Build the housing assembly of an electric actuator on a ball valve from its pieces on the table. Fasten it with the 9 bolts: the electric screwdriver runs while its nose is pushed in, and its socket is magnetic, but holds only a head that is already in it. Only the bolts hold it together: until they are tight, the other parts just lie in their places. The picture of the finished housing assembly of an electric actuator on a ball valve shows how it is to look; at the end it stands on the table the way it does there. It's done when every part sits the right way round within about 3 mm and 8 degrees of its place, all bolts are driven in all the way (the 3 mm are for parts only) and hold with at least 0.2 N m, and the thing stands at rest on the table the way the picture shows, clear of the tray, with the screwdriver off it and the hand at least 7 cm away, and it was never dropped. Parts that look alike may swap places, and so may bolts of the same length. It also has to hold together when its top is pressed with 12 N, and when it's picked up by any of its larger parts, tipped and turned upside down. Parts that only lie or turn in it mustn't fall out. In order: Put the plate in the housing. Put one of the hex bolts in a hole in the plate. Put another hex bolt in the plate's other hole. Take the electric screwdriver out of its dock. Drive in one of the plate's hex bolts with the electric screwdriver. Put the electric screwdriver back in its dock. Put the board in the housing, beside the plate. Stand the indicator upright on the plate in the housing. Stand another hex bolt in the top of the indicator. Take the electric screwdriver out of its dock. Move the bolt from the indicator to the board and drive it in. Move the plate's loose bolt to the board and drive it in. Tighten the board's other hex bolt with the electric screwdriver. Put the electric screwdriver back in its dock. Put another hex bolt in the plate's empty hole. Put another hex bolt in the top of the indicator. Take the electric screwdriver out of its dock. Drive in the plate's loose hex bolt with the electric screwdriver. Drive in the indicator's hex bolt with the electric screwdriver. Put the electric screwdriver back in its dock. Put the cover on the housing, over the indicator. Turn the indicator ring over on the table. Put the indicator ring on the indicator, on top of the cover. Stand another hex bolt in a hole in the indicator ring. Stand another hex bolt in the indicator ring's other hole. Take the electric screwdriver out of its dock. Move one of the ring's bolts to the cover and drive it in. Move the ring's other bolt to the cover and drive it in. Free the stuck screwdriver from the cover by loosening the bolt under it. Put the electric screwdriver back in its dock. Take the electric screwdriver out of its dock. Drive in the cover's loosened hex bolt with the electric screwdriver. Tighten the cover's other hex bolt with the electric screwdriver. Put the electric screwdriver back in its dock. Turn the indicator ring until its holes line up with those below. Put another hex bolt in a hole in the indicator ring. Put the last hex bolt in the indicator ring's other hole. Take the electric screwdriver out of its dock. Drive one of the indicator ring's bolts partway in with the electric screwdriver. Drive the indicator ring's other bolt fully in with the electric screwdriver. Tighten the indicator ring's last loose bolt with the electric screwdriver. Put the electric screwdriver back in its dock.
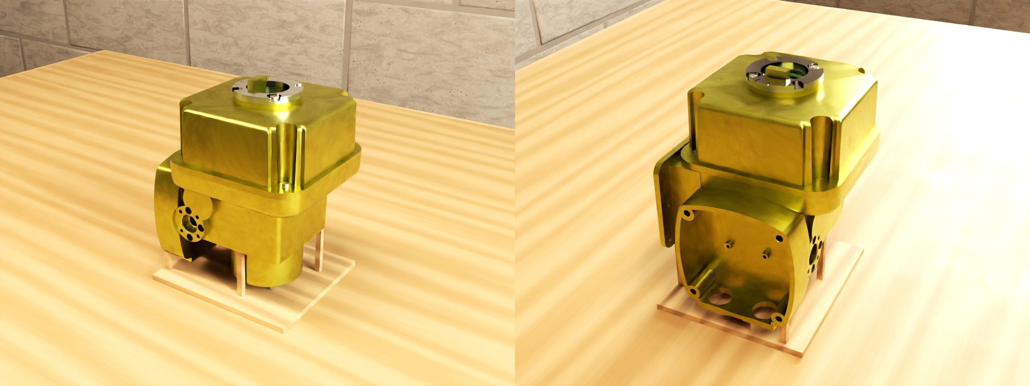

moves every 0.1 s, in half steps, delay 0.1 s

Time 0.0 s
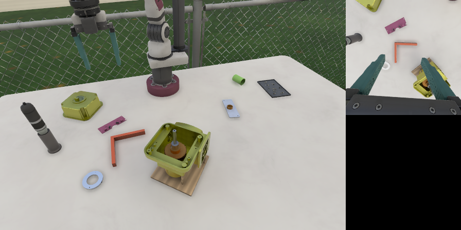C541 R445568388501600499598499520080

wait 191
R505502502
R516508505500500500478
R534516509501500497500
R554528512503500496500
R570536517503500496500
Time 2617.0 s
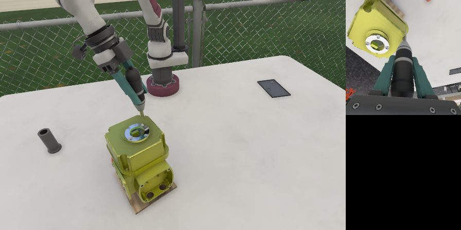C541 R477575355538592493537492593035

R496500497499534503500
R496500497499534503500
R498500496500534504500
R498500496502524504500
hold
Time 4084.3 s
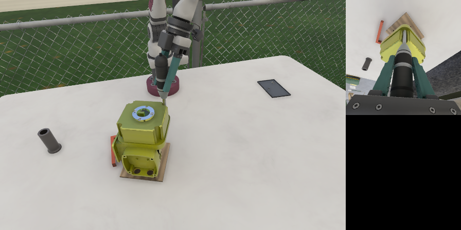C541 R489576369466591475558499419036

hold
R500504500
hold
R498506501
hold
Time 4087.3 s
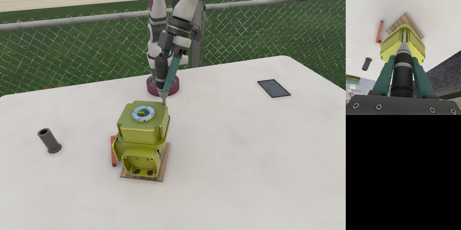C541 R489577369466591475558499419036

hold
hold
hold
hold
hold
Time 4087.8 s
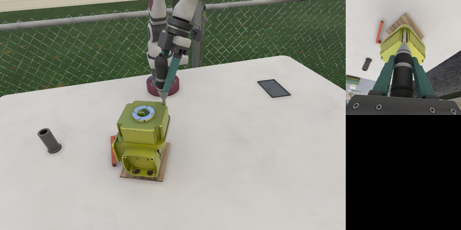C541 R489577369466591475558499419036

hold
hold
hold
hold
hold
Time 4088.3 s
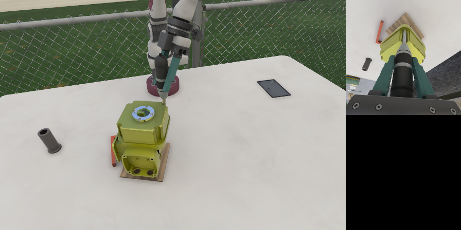C541 R489577369466591475558499419036

hold
hold
hold
hold
hold
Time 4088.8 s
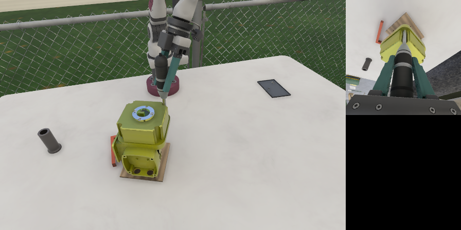C541 R489576369466591475558499419036

hold
hold
hold
hold
hold
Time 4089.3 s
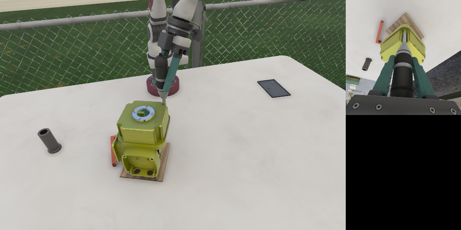C541 R489576369466591475558499419036

hold
hold
hold
hold
hold
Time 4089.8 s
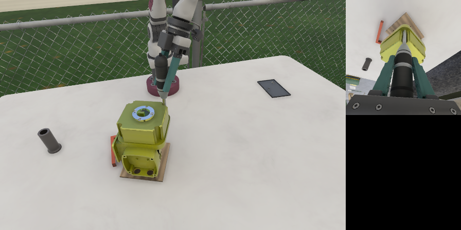C541 R489576369466591475558499419036

hold
hold
hold
hold
hold
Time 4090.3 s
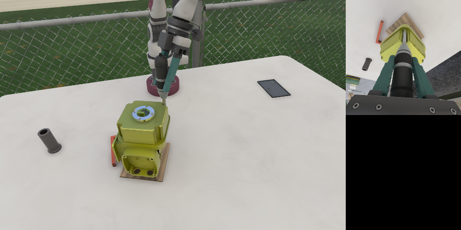C541 R489576369466591475558499419036

hold
hold
hold
hold
hold
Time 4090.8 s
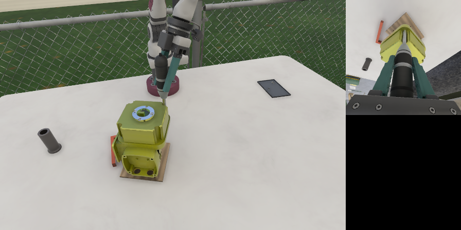C541 R489576369466591475558499419036

hold
hold
hold
hold
hold
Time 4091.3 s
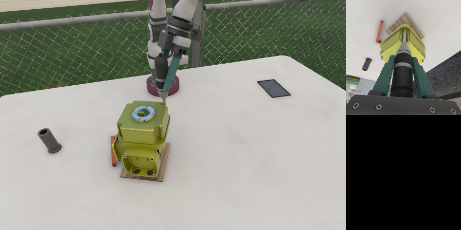C541 R489576369466591475558499419036

hold
hold
hold
hold
hold
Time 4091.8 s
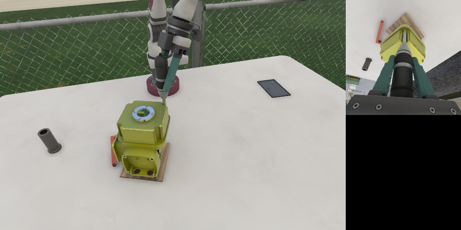C541 R489576369466591475558499419036

hold
R503494501
R503492501
R502492499
R500494500
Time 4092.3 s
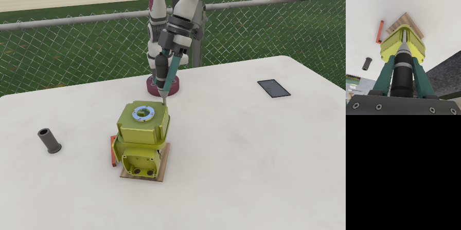C541 R489576369466591475558499419036

hold
hold
R500498500
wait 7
R500496500
R500492500
R498488501
R498484501
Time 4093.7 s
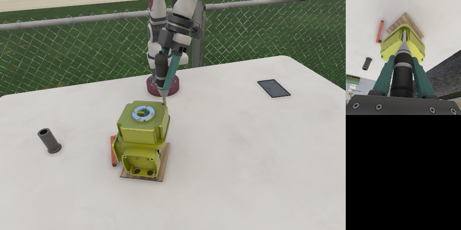C541 R489574369467591475558499419036

R500482500
R500480500
R500480500
R499484498
R500488500
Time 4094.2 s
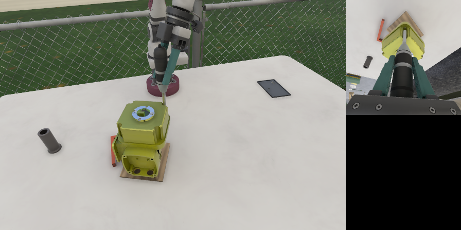C541 R489570369467591475558499419036

hold
R500496500
hold
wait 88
R500494500
R502490499
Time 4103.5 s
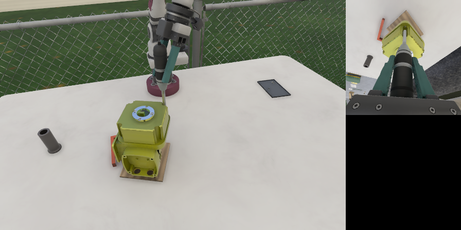C541 R489569369467591475558499419036

R502482499
R501474502
R498468501
R497464499503496501500
R494466497509490500500
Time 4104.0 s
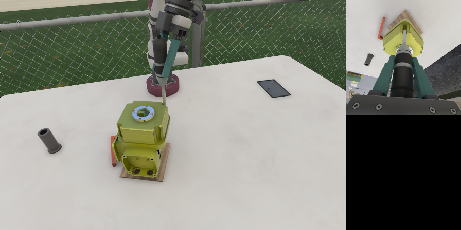C541 R489563369467591475559499419036

R489474492515480499500
R483482489521470500500
R476490486526460497500
R473494483529454495500
R471494479527448492500
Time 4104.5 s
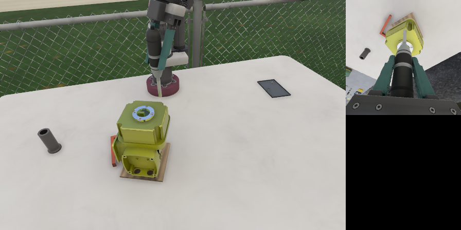C541 R485558366475595484578510438036

R471494479522444490500
R472496479520442487500
R473496480517442486500
R472494479512440484500
R472494479508438482500
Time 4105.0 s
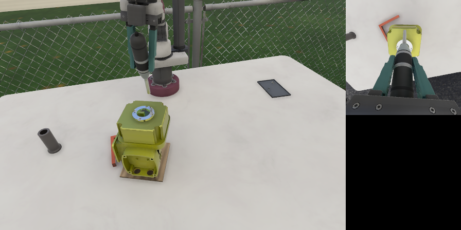C541 R478557361492599494599507486036

R472494479506438481500
R472494479500436479500
R472492477494434481500
R472492477490434481500
R472492474484434479500
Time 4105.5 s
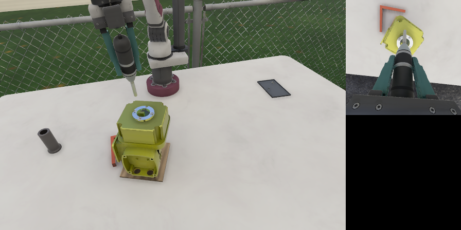C541 R471556355513599496590490543036

R472492474480432479500
R472492474476432481500
R475494475473436483500
R479500477472444486500
R482506483476458490500
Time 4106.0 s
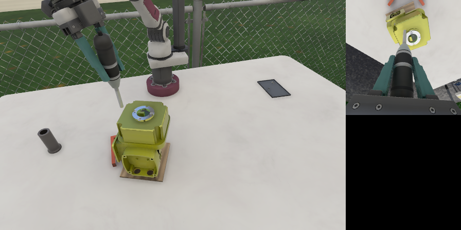C541 R464554348534593490548492587036

R487512489485472492500
R493512495491484496500
R498510496
R499506498
R500502500
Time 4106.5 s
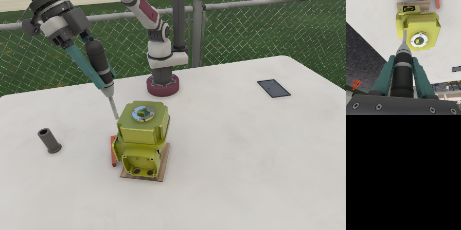C541 R462557346541590487531500595036

hold
hold
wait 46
R500500500
R501502502
R499506503
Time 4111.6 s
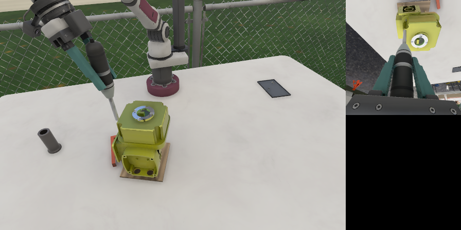C541 R462558346541590487531499595036

R499508503
R498510501501500502500
R498510501
R498506501
R501502502
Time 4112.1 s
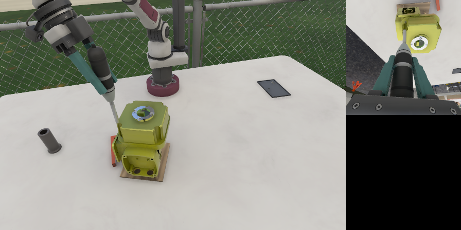C541 R461560346540591488531499595036

hold
hold
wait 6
R498500501
R498502501
R500504500
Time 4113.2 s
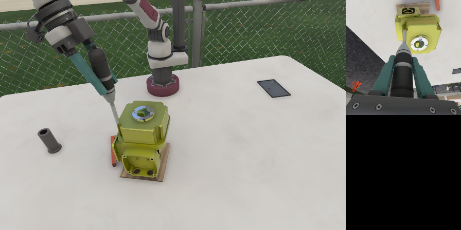C541 R461561346540591488531499595036

R500508500
R498510501
R498510501
R498510501
R500510500
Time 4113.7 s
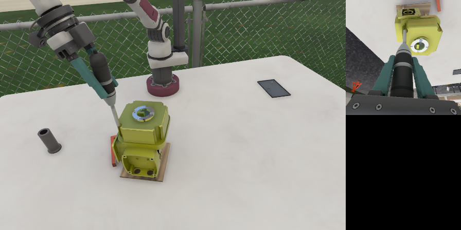C541 R461564346540591488531499595036

R500510500
R500510500
R499508503
R498508501
R500510500
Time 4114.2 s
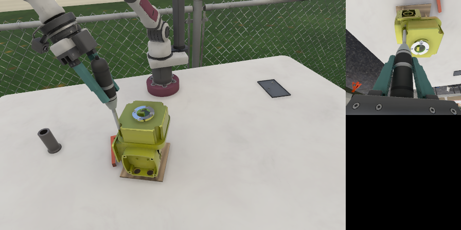C541 R461567346540591488531499595036

R500510500
R500508500
R500508500
R500506500
hold
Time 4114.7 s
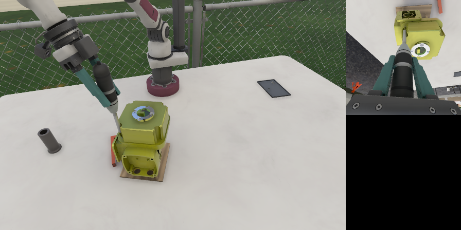C541 R461570346540591488531499595036

hold
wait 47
R500500500
R501502502
R501506502
R501508502
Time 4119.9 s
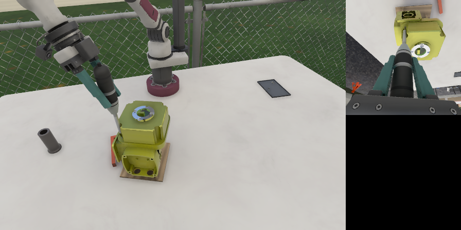C541 R461571346540591488531499595036

R501508502
R499506503
R498506501
R500506500
R500504500
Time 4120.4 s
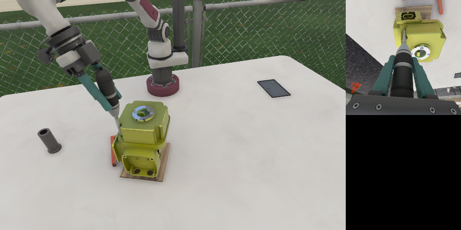C541 R461573346540591488531499595036

R500502500
R500502500
hold
R500500500
hold
hold
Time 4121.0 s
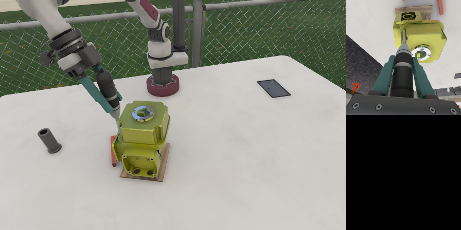C541 R461574346540591488531499595036

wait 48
R500500500
R500502500
hold
R499500503
R499502503
hold
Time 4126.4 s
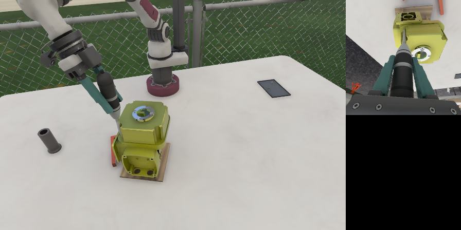C541 R461575347540591488531499595036

R500502500
hold
R500502500
R500502500
R500502500
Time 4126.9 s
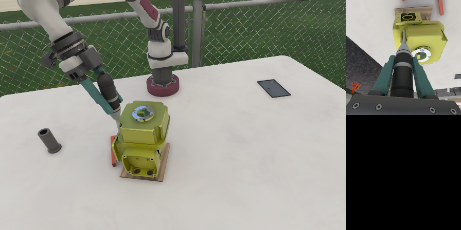C541 R461575347540591488531499595036

R500504500
hold
hold
hold
hold
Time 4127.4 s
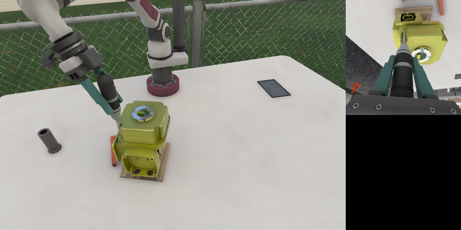C541 R461576347540591488531499595036

hold
hold
hold
hold
hold
